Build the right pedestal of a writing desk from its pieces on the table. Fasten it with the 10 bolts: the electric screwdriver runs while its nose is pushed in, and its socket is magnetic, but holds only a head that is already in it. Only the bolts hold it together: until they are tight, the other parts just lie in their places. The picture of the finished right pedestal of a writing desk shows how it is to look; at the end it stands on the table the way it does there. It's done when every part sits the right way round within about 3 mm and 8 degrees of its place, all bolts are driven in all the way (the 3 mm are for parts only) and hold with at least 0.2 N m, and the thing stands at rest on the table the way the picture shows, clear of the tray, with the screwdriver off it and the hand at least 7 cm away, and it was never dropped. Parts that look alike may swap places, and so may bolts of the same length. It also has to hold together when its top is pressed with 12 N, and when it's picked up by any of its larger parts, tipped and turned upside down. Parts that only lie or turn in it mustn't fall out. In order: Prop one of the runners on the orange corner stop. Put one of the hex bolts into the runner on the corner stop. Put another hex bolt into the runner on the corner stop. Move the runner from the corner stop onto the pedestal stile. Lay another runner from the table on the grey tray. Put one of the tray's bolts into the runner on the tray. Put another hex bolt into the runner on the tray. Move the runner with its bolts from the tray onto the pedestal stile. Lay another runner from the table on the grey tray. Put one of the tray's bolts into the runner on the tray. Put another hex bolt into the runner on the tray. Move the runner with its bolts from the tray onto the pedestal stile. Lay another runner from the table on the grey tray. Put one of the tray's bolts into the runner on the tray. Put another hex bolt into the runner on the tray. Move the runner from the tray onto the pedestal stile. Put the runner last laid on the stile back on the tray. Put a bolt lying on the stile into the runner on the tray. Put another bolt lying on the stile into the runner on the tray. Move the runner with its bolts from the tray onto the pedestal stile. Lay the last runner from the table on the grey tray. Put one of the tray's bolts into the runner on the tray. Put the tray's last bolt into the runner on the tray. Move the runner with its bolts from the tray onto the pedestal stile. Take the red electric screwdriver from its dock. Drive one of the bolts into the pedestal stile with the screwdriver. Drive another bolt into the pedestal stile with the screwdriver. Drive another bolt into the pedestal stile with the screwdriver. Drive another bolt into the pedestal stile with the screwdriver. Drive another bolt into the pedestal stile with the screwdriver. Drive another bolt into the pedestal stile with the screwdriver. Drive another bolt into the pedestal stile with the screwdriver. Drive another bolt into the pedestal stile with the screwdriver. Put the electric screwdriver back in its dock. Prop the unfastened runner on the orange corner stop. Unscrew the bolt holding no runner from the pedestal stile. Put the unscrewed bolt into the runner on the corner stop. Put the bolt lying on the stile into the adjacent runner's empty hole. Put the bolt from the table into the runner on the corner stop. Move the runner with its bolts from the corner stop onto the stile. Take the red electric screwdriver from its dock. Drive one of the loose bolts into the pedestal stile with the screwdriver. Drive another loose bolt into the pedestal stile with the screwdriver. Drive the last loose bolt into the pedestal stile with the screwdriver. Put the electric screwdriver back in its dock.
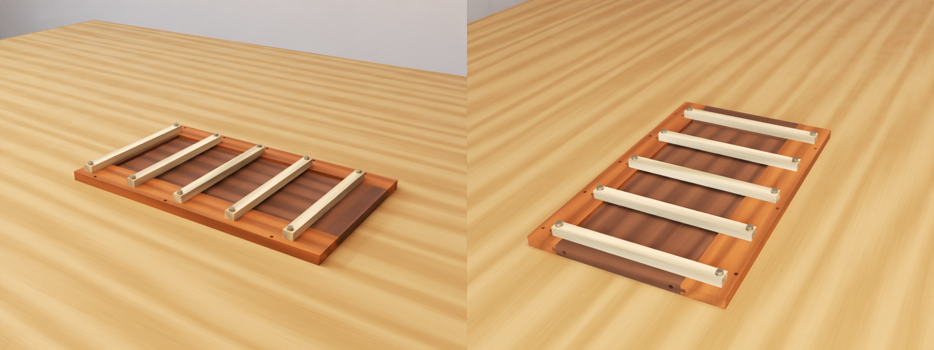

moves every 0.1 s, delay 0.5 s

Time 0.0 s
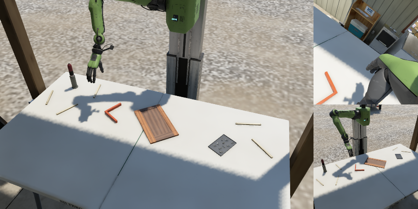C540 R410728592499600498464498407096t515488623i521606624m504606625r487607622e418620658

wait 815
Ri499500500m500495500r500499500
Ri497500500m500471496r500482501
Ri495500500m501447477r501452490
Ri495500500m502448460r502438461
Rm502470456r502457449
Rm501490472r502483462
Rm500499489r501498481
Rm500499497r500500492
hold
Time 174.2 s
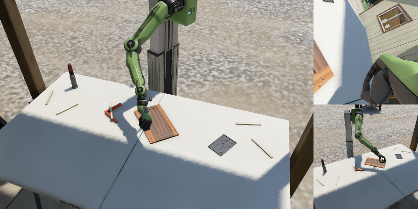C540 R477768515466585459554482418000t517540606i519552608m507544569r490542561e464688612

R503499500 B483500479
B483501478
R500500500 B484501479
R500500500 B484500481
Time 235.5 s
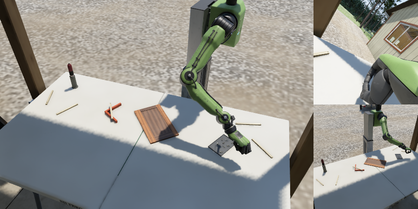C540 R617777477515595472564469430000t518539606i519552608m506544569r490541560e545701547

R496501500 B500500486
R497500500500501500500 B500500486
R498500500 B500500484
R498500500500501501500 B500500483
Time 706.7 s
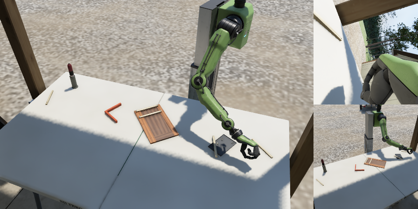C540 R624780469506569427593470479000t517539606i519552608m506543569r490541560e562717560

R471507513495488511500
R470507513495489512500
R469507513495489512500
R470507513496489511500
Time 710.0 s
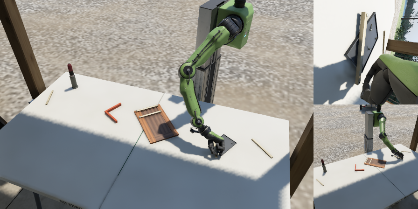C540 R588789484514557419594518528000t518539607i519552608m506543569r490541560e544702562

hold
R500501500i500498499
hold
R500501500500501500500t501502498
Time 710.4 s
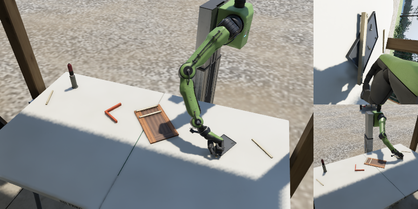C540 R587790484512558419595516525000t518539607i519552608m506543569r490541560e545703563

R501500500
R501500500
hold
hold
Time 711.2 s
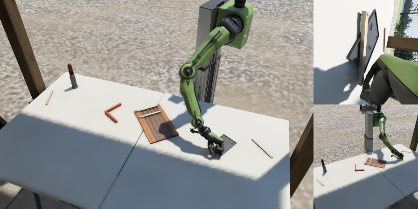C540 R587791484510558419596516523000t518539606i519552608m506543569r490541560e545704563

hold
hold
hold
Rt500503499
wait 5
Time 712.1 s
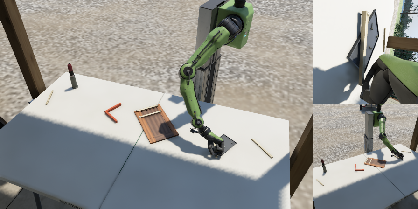C540 R587791484510558419596516523000t518539606i519552608m506543569r490541560e545704563

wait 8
R500500500499499499500
R500500500498498498500
R500501500496496497500
R500500500495495496500
R499500501495496495500
R499500501495496495500
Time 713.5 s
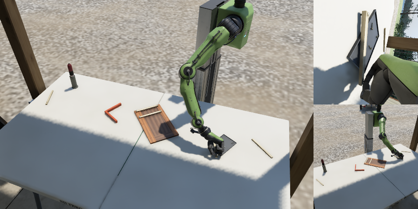C540 R587791484511558419596516524000t518539606i519552608m506543569r490541560e545704564

R499500501495497495500
R499501501495498495500
R499500500495498495500
R499500500495499495500
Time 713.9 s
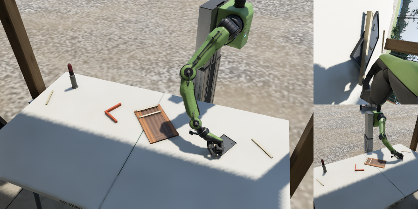C540 R587791484518552417595512528000t518539606i519552608m506543569r490541560e547708565

R499500501496499495500
R499501501496500495500
R500501501497500496500
R500500501
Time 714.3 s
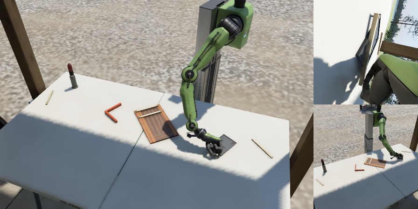C540 R587791484526544414595507532000t518539606i519552608m506543569r490541560e551712566

hold
hold
hold
hold
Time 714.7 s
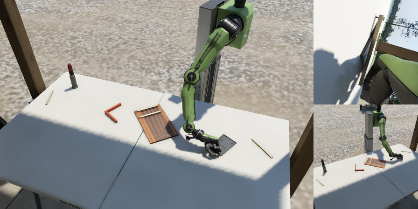C540 R587790484530537412594502533000t518539606i519552608m506543569r490541560e554715566

hold
hold
hold
hold
hold
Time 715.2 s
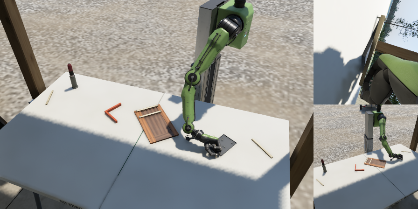C540 R587790484530536412594501533000t518539606i519552608m506543569r490541560e555716566

hold
hold
hold
hold
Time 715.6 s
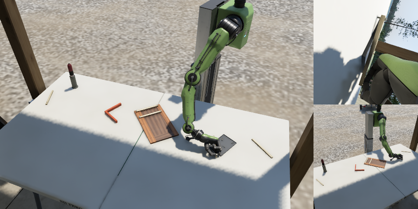C540 R587790484530536412594501533000t518539606i519552608m506543569r490541560e555716566

hold
Rt499503498
hold
Rt500502498
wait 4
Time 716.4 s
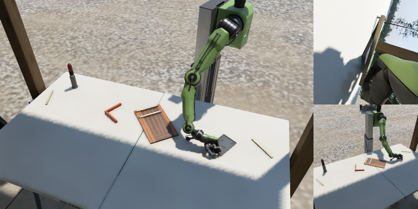C540 R587790484530536412594501533000t517540606i519552608m506543569r490541560e555716566

hold
Rt500501500i500499500
Rt500499500i500501500
Rt500498500i500502500
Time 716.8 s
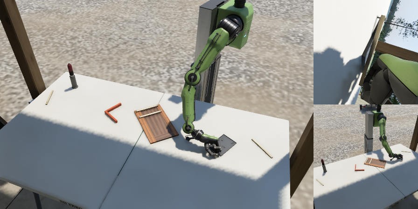C540 R587790484530536412594501533000t517539606i519552608m506543569r490541560e555716566

Rt500497500i500503500
Rt500499500i499504500m500500501r500500501
Rm500500503r500499503
Rm500500504r500499504
Rt500500501m500500502r500499504
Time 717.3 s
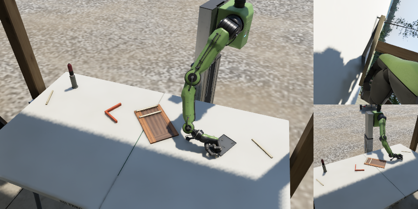C540 R587790484530536412594501533000t517539606i519553608m506543569r490541560e555716566

Rm500500502
Rm500500502
R500500501
R499499501t500498500i500502500
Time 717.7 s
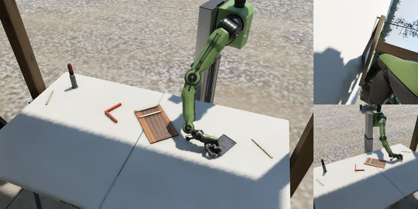C540 R587790484530536412594501533000t517537606i518557608m506543571r490540562e555716566

R499499501500499500500
Rt500498500r500500501
R500499501t501497500i500502500
hold
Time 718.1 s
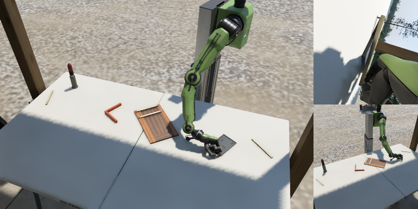C540 R587790484530536412594501533000t517537607i518557608m506543574r490540565e555716566

R500496500500499500500t500498500
R500493500500498500500
R500492500501497499500
R499493500
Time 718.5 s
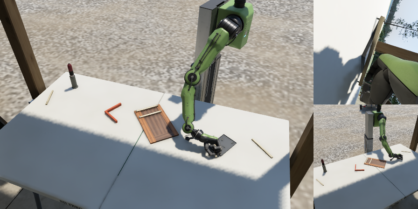C540 R586790485531536412594501534001t517535607i518559608m506543574r490540566e554716566

R499496500500499500500
hold
hold
R500500501500500500500
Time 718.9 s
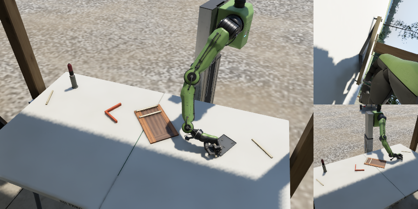C540 R586788485534536413593500536004t518533607i518560608m506543574r490540566e553714566

hold
hold
hold
hold
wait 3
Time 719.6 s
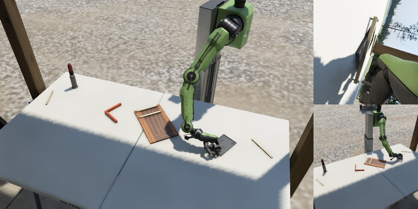C540 R586787485535536414593500538004t517533607i518560608m506543574r490540566e553713565

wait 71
R500499500i500501500
R500494500499498500500
R501488500498495499500t500499500
R505480498498492499500
R510473495498490498500t500499500i499501500
R521474491499493495500
R532480487500497493500t500499500i500501499
R540489485502503492500
R542496484504507492500t500499500i500501500
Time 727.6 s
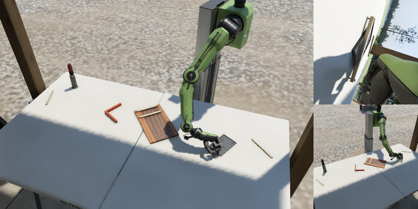C540 R587782485541534416590500544005t517532606i518561608m506543574r490540566e551711564

R543499483506510491500
R543499483507511491500
R539500486507510492500
R533501489506509493500
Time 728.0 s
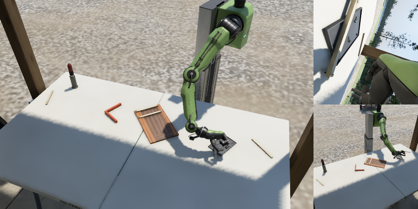C540 R600773480548530418588492548006t517532606i518562608m506543574r490540566e552709560

R524500491505507495500
R516500494503505496500
R508500497
hold
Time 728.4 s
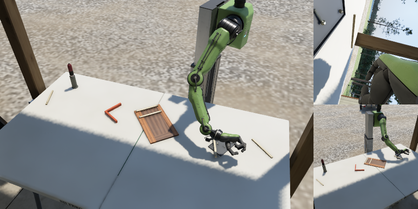C540 R618773472539533414592476533007t517531606i518563608m506543574r490540566e560716560

R500499500500500500500
hold
hold
B498500499
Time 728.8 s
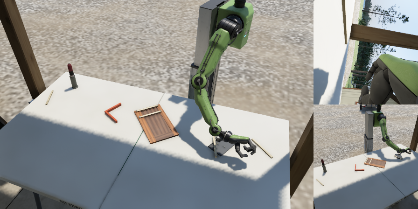C540 R625773469535535413592469524007t517531606i518563608m506543574r490540566e565719560

R498500500 B488500496
R494501499 B472500490
R487500499500501500500 B459501485
R484499500 B454501483
R490500500 B460501487
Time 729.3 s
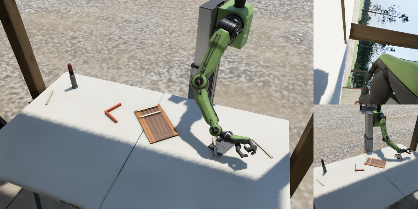C540 R625773469535535413592469524007t517531606i518563608m506543574r490540566e565719560

R503500499 B473500492
R513500499
R516500500
R511500501500500500500
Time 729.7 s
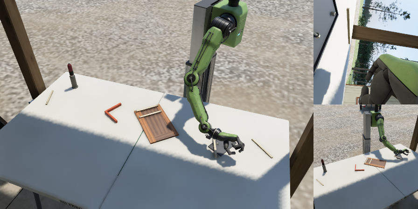C540 R601774478530536412593469520007t517531606i518563608m506543574r490540566e549719571

R505499502
hold
R499499501500500500500
hold
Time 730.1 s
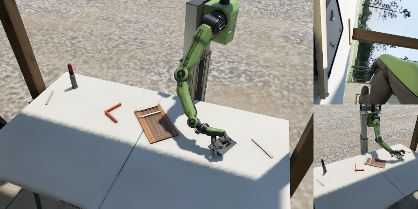C540 R597773483529536411593469519007t517531606i518563608m506543574r490540566e543719577

R502500500
hold
R500499501
hold
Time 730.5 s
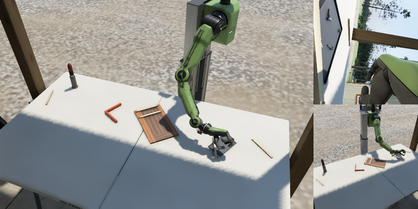C540 R598773483530535411593469519007t517531606i518563608m506543574r490540566e543719577

hold
hold
R500500500
hold
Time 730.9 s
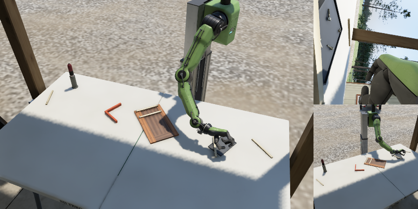C540 R598773483530536411593469519007t517531606i518563608m506543574r490540566e543719577

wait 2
R500500500502501499500
R499500500505501498500
R498499501509502498500
R498499501513504497500
R497500501516505496500
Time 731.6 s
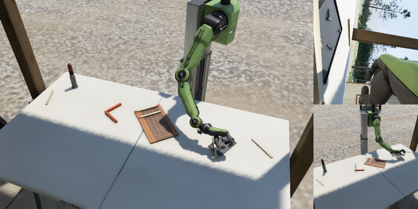C540 R598773483530535411593469519007t517531606i518563608m506543574r490540566e543719577

R497500502517506496500
R496500502517507496500
R497499502516508496500
R497499502516509497500
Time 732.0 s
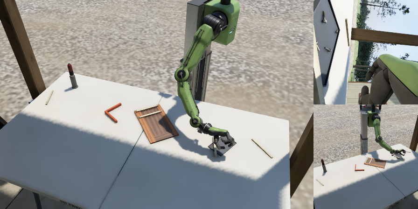C540 R597773483529544415593465513007t517531606i518563608m506543574r490540566e540717576

R497499503515510497500
R497499503514511498500
R497499503514513499500
R498500503513514499500
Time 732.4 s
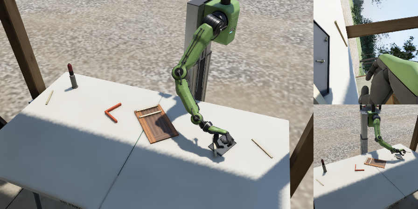C540 R596774484524562425591458494007t517531606i518563608m506543574r490540566e536713576

R498500504511515499500
R498500503509516500500
R498500503508517500500
R498500503507517500500
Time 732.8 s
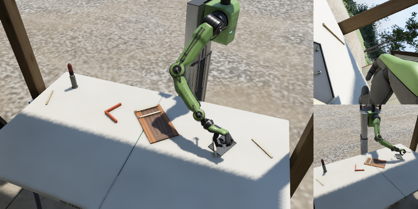C540 R594774486515577438586459470007t517531606i518563608m506543574r490540566e532708575

R499500504506517500500
R499500504506518499500
R499500503505518498500
R498500502505518498500
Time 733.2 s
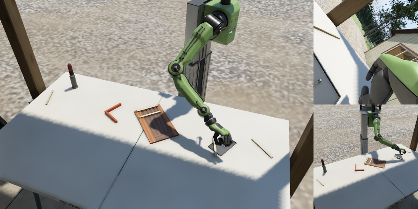C540 R592775487504585448577464448007t517531606i518563608m506543574r490540566e531707574

R497500503504518498500
R498499503504518497500
R498500503504518497500
R499500503504518497500
